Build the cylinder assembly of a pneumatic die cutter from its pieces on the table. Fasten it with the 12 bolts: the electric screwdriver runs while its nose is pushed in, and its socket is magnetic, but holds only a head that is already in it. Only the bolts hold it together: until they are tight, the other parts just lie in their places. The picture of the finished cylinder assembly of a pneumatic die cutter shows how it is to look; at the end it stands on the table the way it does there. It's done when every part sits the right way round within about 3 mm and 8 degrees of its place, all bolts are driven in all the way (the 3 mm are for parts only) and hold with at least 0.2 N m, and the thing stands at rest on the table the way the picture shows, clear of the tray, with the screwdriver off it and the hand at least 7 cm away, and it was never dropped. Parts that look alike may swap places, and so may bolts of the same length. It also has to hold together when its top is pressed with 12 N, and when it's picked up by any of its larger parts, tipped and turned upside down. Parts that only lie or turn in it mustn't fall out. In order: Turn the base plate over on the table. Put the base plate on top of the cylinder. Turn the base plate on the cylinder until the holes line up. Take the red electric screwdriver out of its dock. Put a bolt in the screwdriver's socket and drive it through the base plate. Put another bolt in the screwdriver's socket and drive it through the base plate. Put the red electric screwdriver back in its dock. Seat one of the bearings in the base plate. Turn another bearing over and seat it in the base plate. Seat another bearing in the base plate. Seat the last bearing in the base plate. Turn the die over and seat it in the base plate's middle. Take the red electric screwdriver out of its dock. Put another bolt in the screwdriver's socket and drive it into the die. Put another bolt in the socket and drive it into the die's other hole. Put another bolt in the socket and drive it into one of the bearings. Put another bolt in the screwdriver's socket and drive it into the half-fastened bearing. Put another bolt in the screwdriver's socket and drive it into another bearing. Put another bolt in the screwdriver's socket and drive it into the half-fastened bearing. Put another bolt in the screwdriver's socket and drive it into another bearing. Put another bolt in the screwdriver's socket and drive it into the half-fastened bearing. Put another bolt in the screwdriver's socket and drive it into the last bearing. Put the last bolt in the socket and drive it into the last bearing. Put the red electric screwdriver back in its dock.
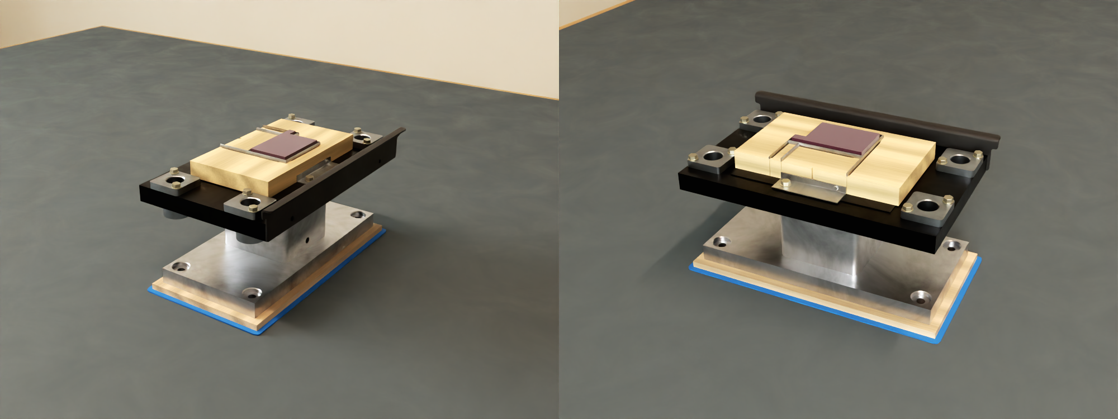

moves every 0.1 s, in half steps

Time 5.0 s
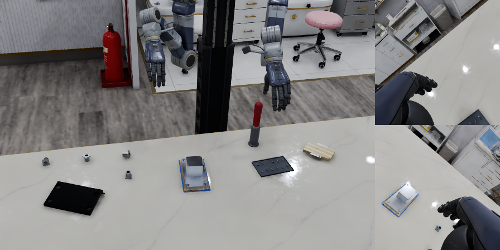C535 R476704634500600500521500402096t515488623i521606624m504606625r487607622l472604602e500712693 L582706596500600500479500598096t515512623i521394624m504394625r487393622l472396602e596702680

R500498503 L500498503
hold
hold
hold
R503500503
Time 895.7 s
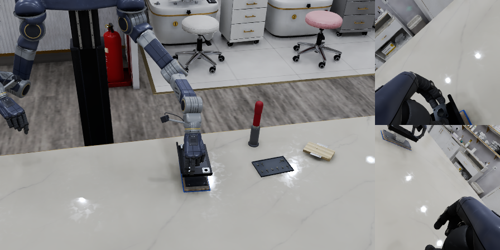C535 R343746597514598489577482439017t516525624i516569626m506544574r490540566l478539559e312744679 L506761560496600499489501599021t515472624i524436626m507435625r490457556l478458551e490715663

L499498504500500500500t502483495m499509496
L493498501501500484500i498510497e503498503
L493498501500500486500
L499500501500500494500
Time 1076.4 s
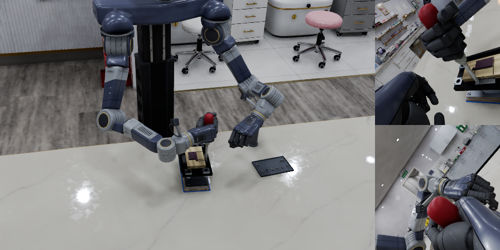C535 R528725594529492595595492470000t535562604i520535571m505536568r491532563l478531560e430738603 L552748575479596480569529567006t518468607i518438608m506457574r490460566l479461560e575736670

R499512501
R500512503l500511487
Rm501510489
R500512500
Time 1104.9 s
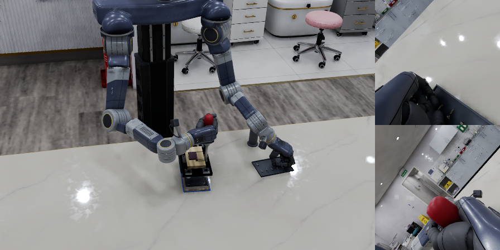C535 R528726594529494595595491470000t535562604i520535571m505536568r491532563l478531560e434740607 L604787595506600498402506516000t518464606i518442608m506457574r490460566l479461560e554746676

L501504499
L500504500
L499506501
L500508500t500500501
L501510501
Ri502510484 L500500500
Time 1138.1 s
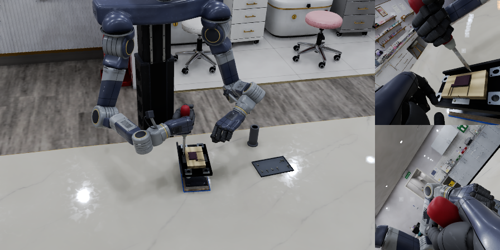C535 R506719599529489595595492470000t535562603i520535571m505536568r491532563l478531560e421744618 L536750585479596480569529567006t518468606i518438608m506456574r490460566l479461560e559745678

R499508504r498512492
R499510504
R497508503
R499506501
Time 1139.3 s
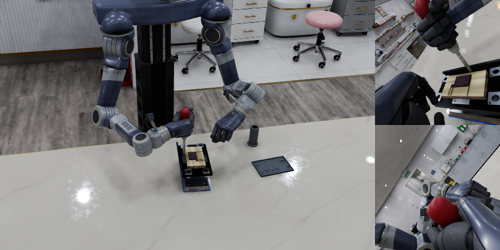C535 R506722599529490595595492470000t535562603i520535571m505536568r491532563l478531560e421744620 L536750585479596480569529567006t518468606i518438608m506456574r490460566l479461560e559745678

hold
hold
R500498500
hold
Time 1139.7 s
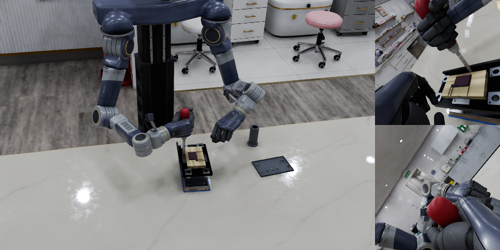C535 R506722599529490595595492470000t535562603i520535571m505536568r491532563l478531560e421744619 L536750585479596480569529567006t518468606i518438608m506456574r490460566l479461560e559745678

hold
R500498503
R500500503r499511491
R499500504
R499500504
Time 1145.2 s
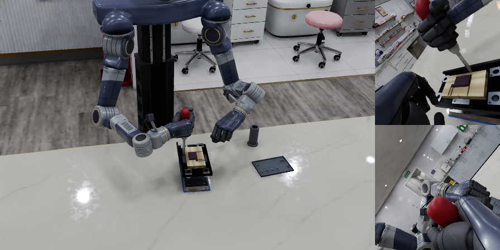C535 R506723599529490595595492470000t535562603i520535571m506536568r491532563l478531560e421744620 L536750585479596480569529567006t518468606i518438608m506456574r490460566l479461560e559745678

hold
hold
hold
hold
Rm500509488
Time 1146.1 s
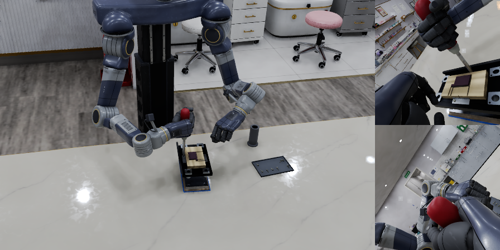C535 R506723599529490595595492470000t535562603i520535571m506536568r491532563l478531560e421744620 L536750585479596480569529567006t518468606i518438608m507456574r490460566l479461560e559745678

hold
hold
hold
hold
hold
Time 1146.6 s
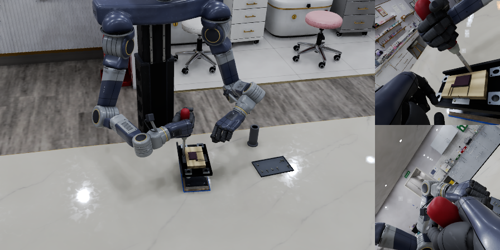C535 R506723599529490595595492470000t535562603i520535571m506536568r491532563l478531560e421744620 L536750585479596480569529567006t518468606i518438608m506456574r490460566l479461560e559745678

Rr499512491
hold
hold
hold
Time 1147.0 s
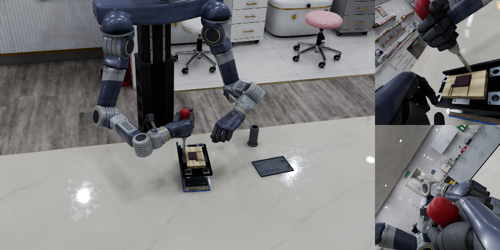C535 R506723599529490595595492470000t535562603i520535571m506536568r491532563l478531560e421744620 L536750585479596480569529567006t518468606i518438608m507456574r490460566l479461560e559745678

R500500503
R500502500
R500502500
hold
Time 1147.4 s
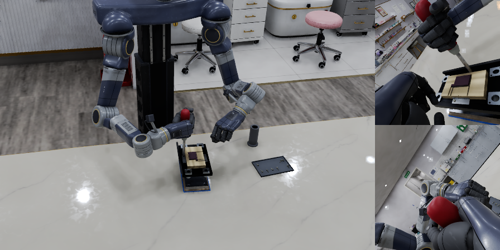C535 R506723599529489595595493470000t535562603i520535571m506536568r491532563l478531560e421744619 L536750585479596480569529567006t518468606i518438608m506456574r490460566l479461560e559745678

R500500503
Rr499512492
R500500503
Rm500509489
R499502504l500509489
R497502503
hold
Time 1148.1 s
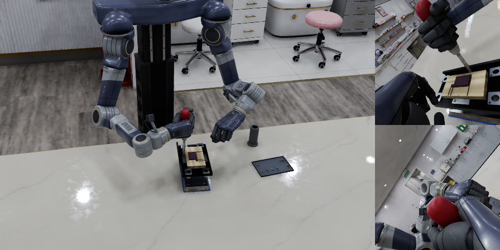C535 R506723599529490595595492470000t535562603i520535571m505536568r491532563l478531560e421744619 L536750585479596480569529567006t518468606i518438608m506456574r490460566l479461560e559745678

hold
R500502500
hold
R501500499
hold
R499500501
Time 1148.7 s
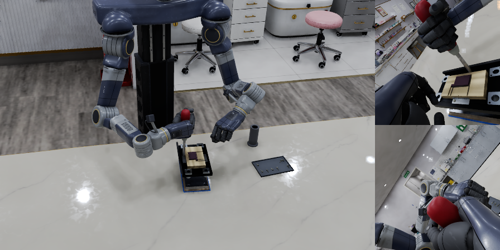C535 R506723599529490595595493470000t535562603i520535571m505536568r491532563l478531560e421744619 L536750585479596480569529567006t518468606i518438608m506456574r490460566l479461560e559745678

R499500504
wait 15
Rm500509488r499511491
hold
hold
Rl500509488
hold
hold
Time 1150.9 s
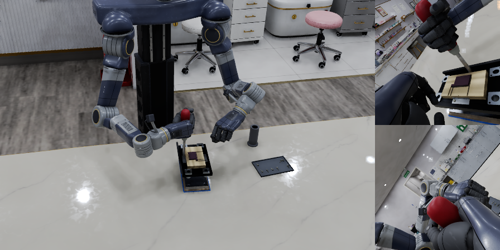C535 R506723599529490595595493470000t535562603i520535571m505536568r491532563l478531560e421744619 L536750585479596480569529567006t518468606i518438608m506456574r490460566l479461560e559745678

hold
hold
hold
hold
Rr499512492
Rl500509489
hold
Ri501510484
hold
hold
Ri502510484
hold
hold
hold
Ri503510484
hold
Rr498512492
Rm501509489
Rl501509489
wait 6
Rm500509489l500509489
hold
Rr499511491
hold
hold
hold
Rr499512492
hold
hold
hold
hold
hold
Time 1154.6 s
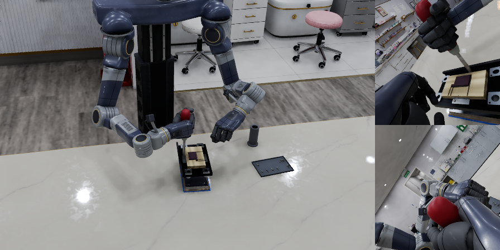C535 R506723599529490595595493470000t535562603i520535571m505536568r491532563l478531560e421744619 L536750585479596480569529567006t518468606i518438608m506456574r490460566l479461560e559745678

hold
Ri501510484m500509488
hold
hold
Ri502510484
hold
hold
hold
Ri503510484
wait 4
R500502503
R500506503
R499508504
R499508504
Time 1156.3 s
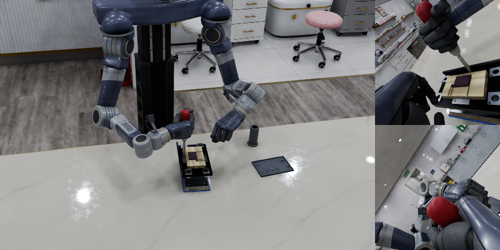C535 R506724599529491595595492470000t535562603i520535571m505536568r491532563l478531560e421744619 L536750585479596480569529567006t518468606i518438608m506456574r490460566l479461560e559744678

R500508503
R500508503
R500508503
R500508503
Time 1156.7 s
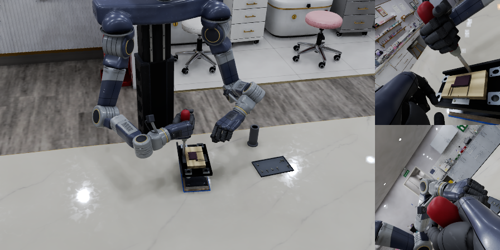C535 R506725599529492595595492470000t535562603i520535571m505536568r491532563l478531560e421744620 L536750585479596480569529567006t518468606i518438608m506456574r490460566l479461560e559744678

hold
hold
R500508500
hold
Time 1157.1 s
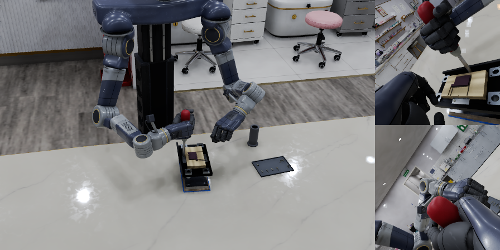C535 R506725599529492595595492470000t535562603i520535571m505536568r491532563l478531560e421744620 L536750585479596480569529567006t518468606i518438608m506456574r490460566l479461560e559744678

Ri501510484
Re531514523
R500508500 L504502501t500499500i500501499
R501510501 L514506503501500499500t500494498i501506497m500500498r500500498l500500499
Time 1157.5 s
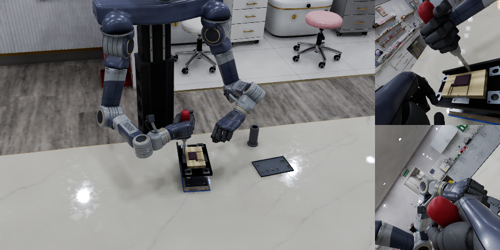C535 R506725599529492595595492470000t535563603i519536571m506536568r491532563l478531560e425746622 L536750586480596480569529567005t518467606i518439607m507456574r490460566l479461559e559745678

L530512504503500497500t501488494i502511494m500500497r500500497l501500497e516494504
L552522504504502496500t502484492i503515492m500500497
R500510500i503510484 L572530504506502494500m500500497r500500497l501499497
L582536506507500493500t501491496i501507497m500500497r500500497l501500497
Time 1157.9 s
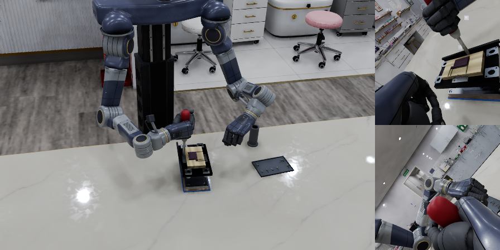C535 R506725600529492595595492471000t535563603i519535571m506536568r491532563l478531560e425746622 L549756587483597484570524567000t518458603i520447604m507456570r490460562l479461556e563743678

L585538506507500493500t501493497i501507498m500500497r500500497l500500498
L590538506507502493500t499506503i499495504m500501504r500499503l500500502
L590536506509502492500m500500506l500500503
L588534506507502490500
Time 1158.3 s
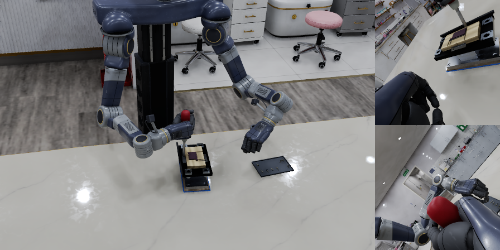C535 R507725600529492595595492470000t535562603i520535571m506536568r491532563l478531560e425746622 L569764588488599489572516568000t518462606i519443607m507457574r490459564l479461557e570739677

L585532506506502492500r499500502l500500502e540474492
L588534506506500492500l500500502
Rm499509488 L588536506509500492500r500501501
L583538504509502492500
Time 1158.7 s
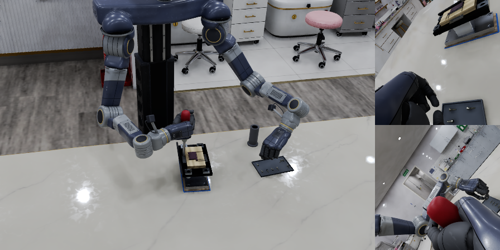C535 R507726600529492595595492470000t535562603i520535571m505536568r491532563l478531560e425746622 L589772589493600495573508567000t517464606i518442608m507456575r490460566l479461559e578734675

L572538504506502492500
R499510501 L549536504503500494500
L528528503501500496500
Rm500509488 L513520501
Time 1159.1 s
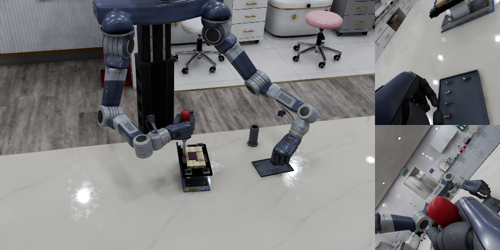C535 R507726600529493595595492470000t535562603i520535571m505536568r491532563l478531560e425746622 L599780590497600497574505567000t517464606i518442608m507456575r490460566l479461559e582730671

L503512500
R499508499
hold
R499510499r498511491
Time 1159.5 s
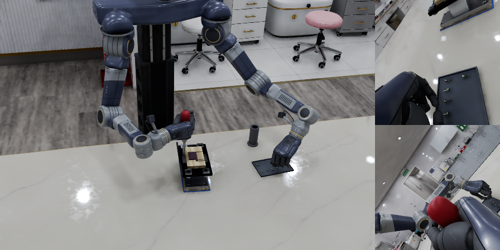C535 R507726600529492595595492470000t535562603i520535571m505536568r491532563l478531560e425746622 L599781590497600497574504567000t517464606i518442608m507456575r490460566l479461559e582730671

hold
Rm500509488
hold
hold
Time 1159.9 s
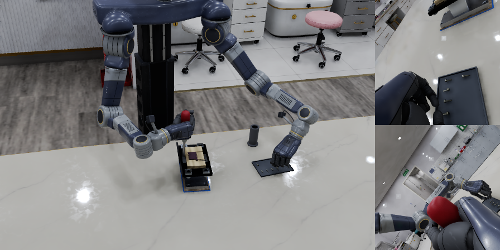C535 R507726600529492595595492470000t535562603i520535571m505536568r490532563l478531560e425746622 L599781590497600497574504567000t517464606i518442608m507456575r490460566l479461559e582730671

hold
hold
hold
hold
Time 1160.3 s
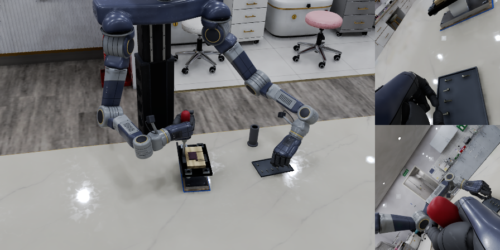C535 R507726599529492595595492470000t535562603i520535571m505536568r490532563l478531560e425746622 L599781590497600497574504567000t517464606i518442608m507456575r490460566l479461559e582730671

Rm501509488r499512492
R499510501
hold
hold
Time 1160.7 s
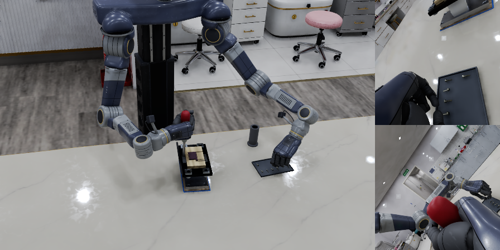C535 R506726600529493595595492471000t535562603i520535571m506536568r491532563l478531560e425746622 L599781590497600497574504567000t517464606i518442608m507456575r490460566l479461559e582730671

Rm500509489
hold
hold
hold
hold
hold
hold
Rm499509489
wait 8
Rm500509488
hold
hold
Rl500509490
hold
hold
hold
Ri502510483l500509489
Rm501509488
Rr499511491
hold
hold
hold
hold
Rm500509488
hold
hold
hold
Rm499509488
hold
hold
hold
Rr498512492
hold
hold
hold
hold
Rm500509488
hold
hold
hold
hold
Rl500509488
hold
Rm501509488
hold
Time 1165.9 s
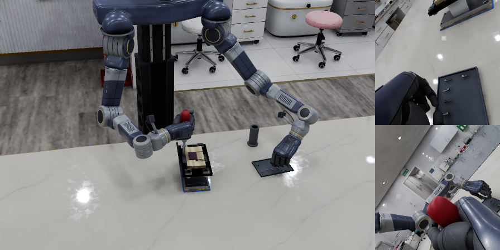C535 R507726600529493595595492470000t535562603i520535571m506536568r491532563l478531560e425746622 L599781590497600497574504567000t517464606i518442608m507456575r490460566l479461559e582730671

hold
hold
Rr499511491
Rm500509488
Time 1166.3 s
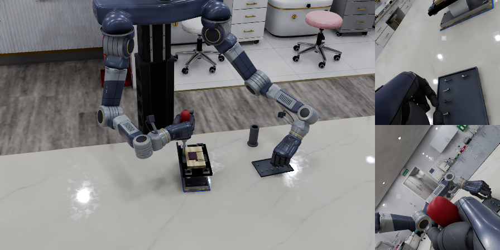C535 R507726600529493595595492470000t535562603i520535571m506536568r491532563l478531560e425746622 L599781590497600497574504567000t517464606i518442608m507456575r490460566l479461559e582730671

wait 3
Rl500509489
hold
Rm499509488 L499500499
L500504500
L500508500
L500510500
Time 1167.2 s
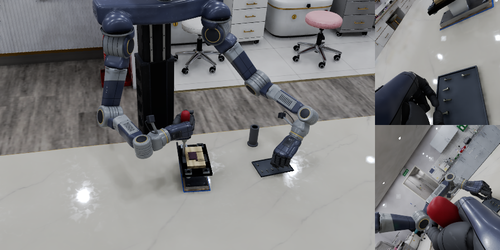C535 R506726600529493595595492470000t535562603i520535571m505536568r491532563l478531560e425746622 L599782590497600497574504567000t517464606i518442608m507456575r490460566l479461559e582730670

Rr499512492 L500510500
L501510499501500499500
L501510499
L501510499
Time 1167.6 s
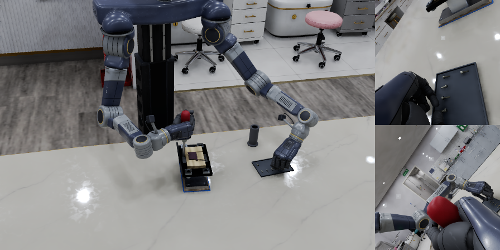C535 R507726600529493595595492470000t535562603i520535571m505536568r491532563l478531560e425746622 L600784589497600498574503567000t517464606i518442608m507456575r490460566l479461559e582730669

L501510499
L500508497
Rm500509489 L500508497
L499506499
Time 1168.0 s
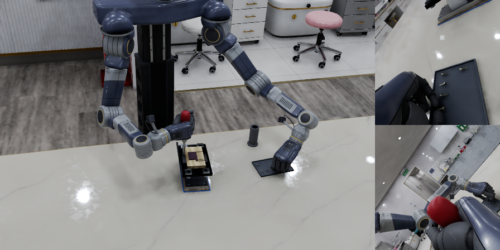C535 R507726600529493595595492470000t535562603i520535571m505536568r491532563l478531560e425746622 L600786589498600498574503567000t517464606i518442608m507456575r490460566l479461559e582729668

L497504500
L497506500
Ri503510484 L497506500
Rr498511492 L497504500
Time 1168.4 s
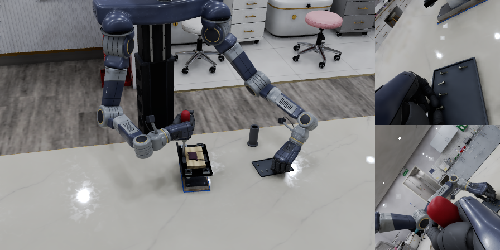C535 R506726600529493595595492470000t535562603i520535571m505536568r491532563l478531560e425746622 L600788589497600498574504567000t517464606i519442608m507456575r490460566l479461559e582730668

L499504501
L499506501
L500500500
Rm501509488 Lt500501501
Ri502510484
L497500500
hold
L499500501
Rm500509488 Li499500501
Ri501510484
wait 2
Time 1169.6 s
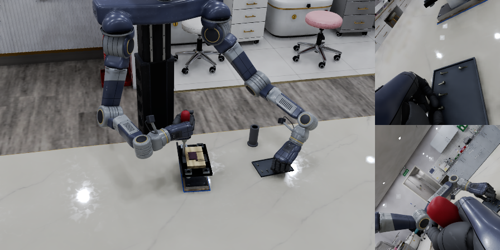C535 R506726600529493595595492470000t535563603i519536571m506536568r491532563l478531560e425746622 L600787589498600498574503567000t517464606i518442608m507456575r490460566l479461559e582730668

Li499499500
hold
Rm499509488 Lt501500500
Ri503510484
hold
hold
Lt500500501
Rr499512491
Rm500509488
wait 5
Lt499500500
Li500501500
hold
hold
Rr499512492 Lt500501500
Rm501509488
hold
hold
Li500499501
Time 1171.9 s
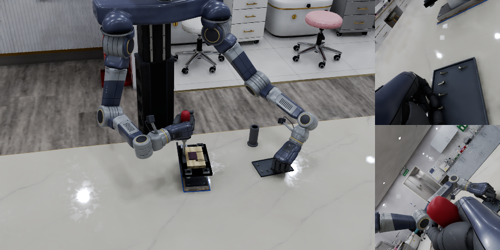C535 R506726600529493595595492470000t535562603i520535571m506536568r491532563l478531560e425746622 L600787589498600498574503567000t517464606i519442608m507456575r490460566l479461559e582730668

Rm500509488
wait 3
L499502501i499499500
Rm499509488 L497504503
Rr498511491 L496506504t500496500i500505500
Li500504500
Li500504501
